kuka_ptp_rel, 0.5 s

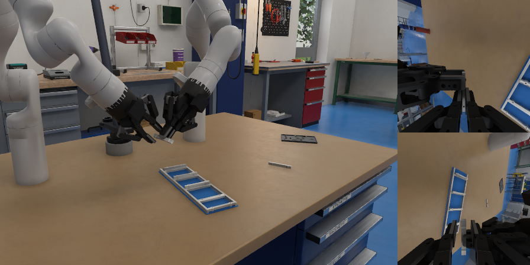R joints -26 28 -32 122 -49 42 37, 403 -121 186, 0 71 -71, 0 71 71, 26. L joints 42 32 20 109 -79 51 33, 431 -89 187, 0 -71 -71, 0 71 -71, 4. Camera 1093 -584 408, -71 65 -26, 67 74 1

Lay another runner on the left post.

R: PTP_REL {A1 -1.99, A2 -3.95, A3 2.29, A4 -1.69, A5 4.58, A6 5.63, A7 -3.29}
L: PTP_REL {A1 -0.35, A2 -1.41, A3 0.74, A4 -0.16, A5 3.13, A6 0.51, A7 0.50}
L: GRIP(0.0)
